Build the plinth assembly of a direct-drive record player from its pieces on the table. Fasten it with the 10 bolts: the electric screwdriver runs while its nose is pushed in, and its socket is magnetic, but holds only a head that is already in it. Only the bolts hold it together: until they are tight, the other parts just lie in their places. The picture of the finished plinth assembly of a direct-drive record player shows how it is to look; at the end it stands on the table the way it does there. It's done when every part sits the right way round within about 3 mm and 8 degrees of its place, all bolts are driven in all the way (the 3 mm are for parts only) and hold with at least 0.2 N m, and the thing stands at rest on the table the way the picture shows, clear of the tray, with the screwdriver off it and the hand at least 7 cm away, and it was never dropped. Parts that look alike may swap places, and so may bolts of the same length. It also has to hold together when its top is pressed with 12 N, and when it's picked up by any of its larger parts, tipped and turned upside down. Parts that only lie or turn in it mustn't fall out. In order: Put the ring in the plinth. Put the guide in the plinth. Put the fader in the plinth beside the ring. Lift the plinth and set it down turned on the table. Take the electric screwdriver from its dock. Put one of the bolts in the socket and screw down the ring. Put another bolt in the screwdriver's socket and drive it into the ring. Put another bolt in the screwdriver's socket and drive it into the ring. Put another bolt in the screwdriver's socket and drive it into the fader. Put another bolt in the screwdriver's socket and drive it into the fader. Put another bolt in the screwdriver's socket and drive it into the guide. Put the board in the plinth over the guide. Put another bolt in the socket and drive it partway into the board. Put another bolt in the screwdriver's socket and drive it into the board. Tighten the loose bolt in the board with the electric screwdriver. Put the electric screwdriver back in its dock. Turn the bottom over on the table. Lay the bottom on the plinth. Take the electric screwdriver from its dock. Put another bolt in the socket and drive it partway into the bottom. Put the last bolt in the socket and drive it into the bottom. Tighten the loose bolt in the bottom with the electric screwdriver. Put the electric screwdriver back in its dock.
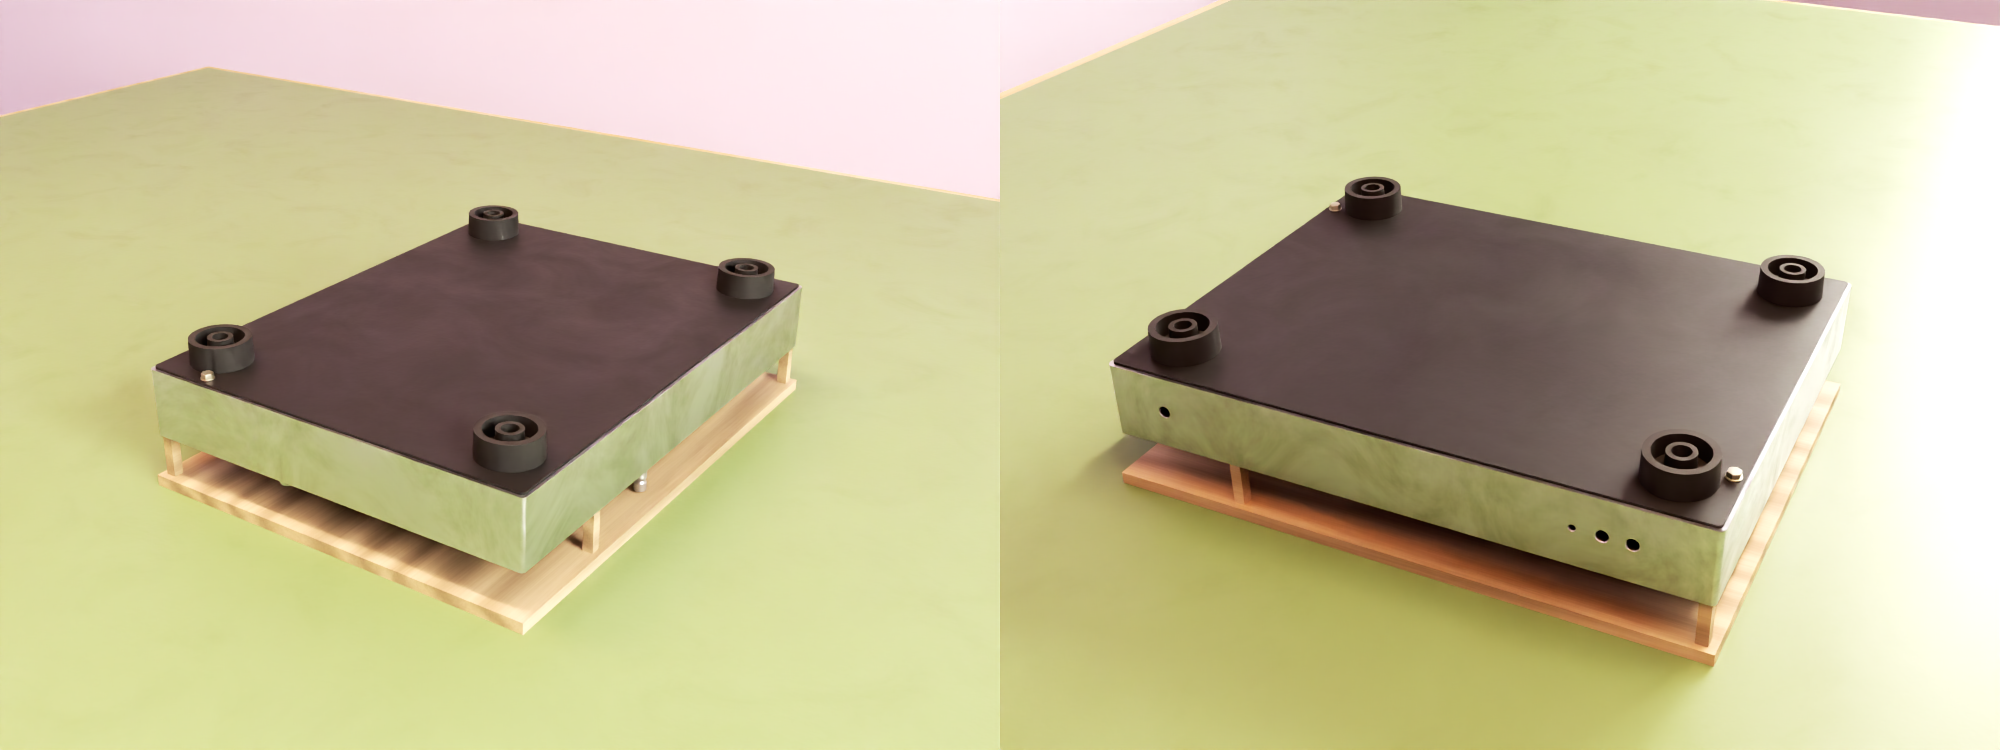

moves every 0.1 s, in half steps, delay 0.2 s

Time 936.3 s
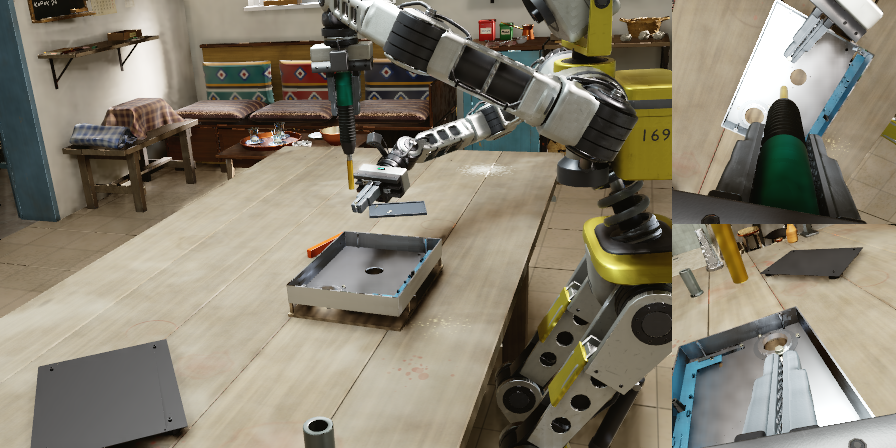C521 R501631612445529422418500558002e590610696 L499580603500600500599500483031e527541538

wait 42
L502502505
L505510522
L506516538
L508518544
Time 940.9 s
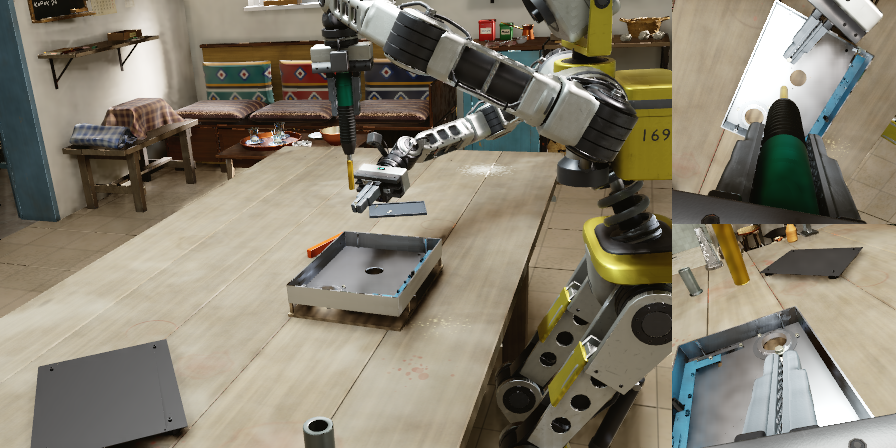C521 R501631612445529422418500558002e590610696 L499581605500600500599500483031e527541540

L507518537
L504520520
L502520505
L500516500
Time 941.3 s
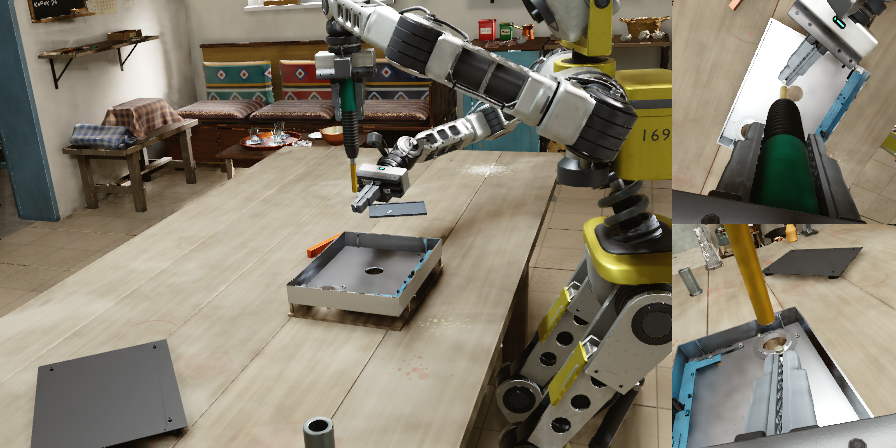C521 R501631612445529422418500558002e590609696 L501586612500600500598500483031e528544547

L500510500
hold
hold
hold
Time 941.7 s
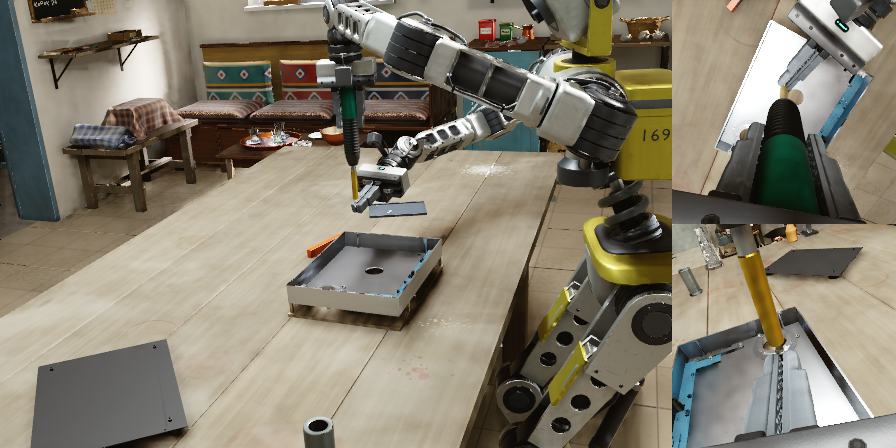C521 R501632612445529422418500558002e590610696 L501589612500600500599500483031e527545546

hold
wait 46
L500502500
L500504500
L498506499
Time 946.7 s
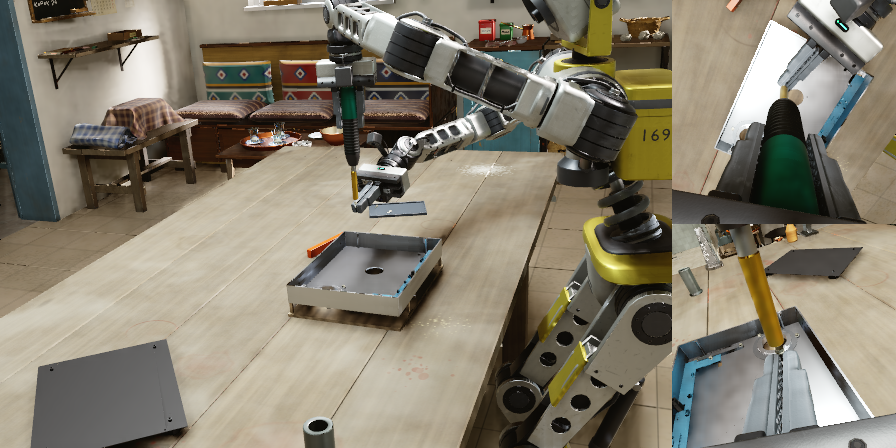C521 R501631612445529422418500558002e590610696 L501589612500600500599500483031e527545546

L500504500
L500502500
L502502501500496500500
L500502500500482500500
